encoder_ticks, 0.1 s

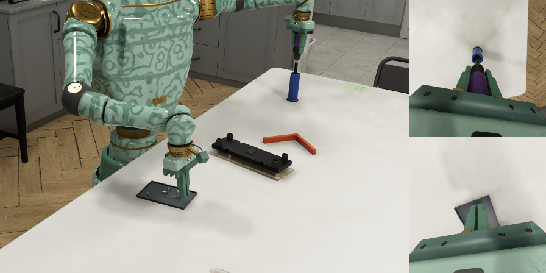R joints 65 36 -64 78 93 -100 51, 571 -238 36, 8 6 -100, 28 -96 -4, 3. L joints 116 119 -94 104 130 -127 -70, 227 632 214, 0 0 -100, -99 17 0, 31. Torso joints 286. Base. Camera 1615 -1150 851, -66 62 -42, 67 74 5
2789,2453,1324,2939,3107,912,2627,3,3366,3397,975,3226,3525,604,1251,31,286,0,0,2048

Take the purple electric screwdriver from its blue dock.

2789,2443,1338,2943,3141,923,2700,0,3302,3373,1101,3221,3647,494,1341,0,285,0,0,2048
